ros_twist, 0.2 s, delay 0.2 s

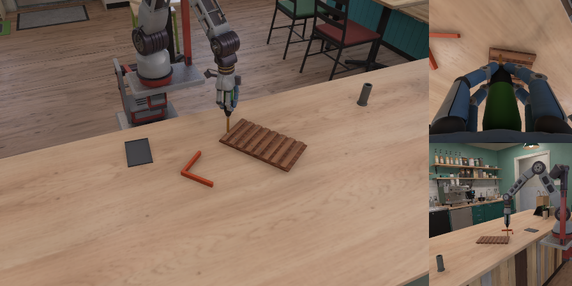R 768 173 168, 3 6 -100, -68 73 2, 7, tips 20 -10 145, 18 13 146, -18 12 145, -18 -11 145. Base. Camera 1757 -284 928, -70 28 -66, 38 93 0

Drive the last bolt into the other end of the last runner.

twist: {linear: {x: 0.001, y: 0.000, z: -0.013}, angular: {x: 0.00, y: 0.00, z: 0.00}}
gripper: {position: 0.000}
thumb: {thumb_x: 0.000, thumb_y: 0.000, thumb_z: 0.000}
index: {index_x: 0.000, index_y: 0.000, index_z: 0.000}
middle: {middle_x: 0.000, middle_y: 0.000, middle_z: 0.000}
ring: {ring_x: 0.000, ring_y: 0.000, ring_z: 0.000}
cmd_vel: {linear: {x: 0.000, y: 0.000}, angular: {z: 0.00}}
